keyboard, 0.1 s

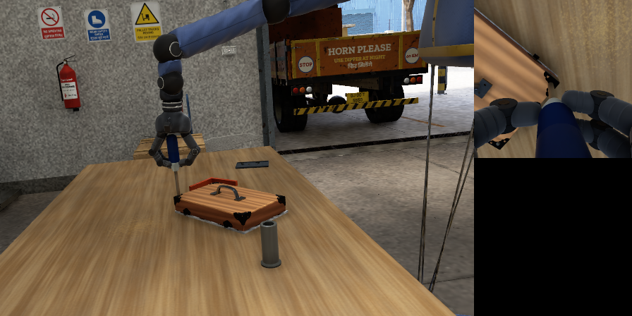R -220 305 1272, -6 100 4, -99 -7 13, 19, tips 0 -22 157, 15 18 159, -15 22 159. Base. Camera 1222, -2 23 97, 100 8 0

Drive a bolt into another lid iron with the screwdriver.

> f2 s1 x15
